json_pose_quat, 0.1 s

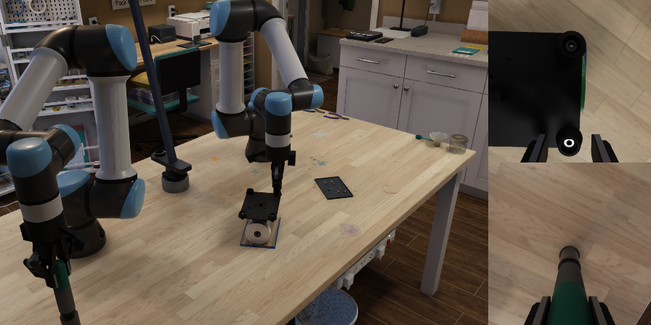R 409 -626 212, 0 0 -100, 42 -91 0, 35. L 428 75 132, 0 0 -100, -57 82 0, 40. Camera 1244 -912 855, -62 64 -45, 72 69 -2
{"right": {"position": [0.409, -0.626, 0.212], "rotation": [0.000, 0.976, 0.217, -0.001], "gripper": 0.035}, "left": {"position": [0.428, 0.075, 0.132], "rotation": [0.001, -0.301, 0.954, 0.001], "gripper": 0.040}}

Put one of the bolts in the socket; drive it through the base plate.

{"right": {"position": [0.409, -0.626, 0.211], "gripper": 0.025}, "left": {"position": [0.429, 0.082, 0.149], "rotation": [0.001, -0.314, 0.949, 0.001]}}
